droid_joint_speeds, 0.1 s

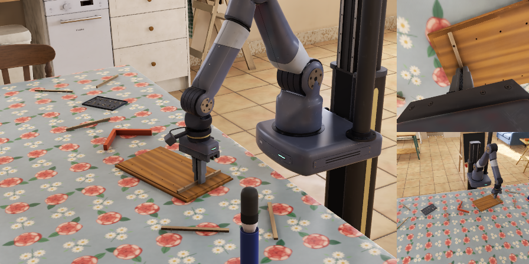R joints -15 40 99 0 40 -4, 455 104 22, 1 0 -100, 32 -95 0, 5. Torso joints 430. Base. Camera 1059 1388 773, -39 -83 -40, -90 44 -3

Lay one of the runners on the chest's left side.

[-0.01, 0.00, -0.01, 0.00, 0.02, 0.02, 0.83, 0.000, 0.000, 0.000, 0.00]
